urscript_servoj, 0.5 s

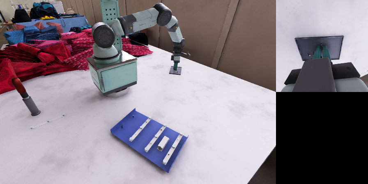R joints -76 73 20 69 -28 43 -122, 31 565 17, 0 0 -100, -72 70 0, 10. Camera 772 -308 553, -69 44 -58, 56 83 -3
servoj([-1.3314, 1.2725, 0.3451, 1.1968, -0.4882, 0.7584, -2.1350])
rq_move(228)

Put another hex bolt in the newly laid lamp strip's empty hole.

rq_move(245)
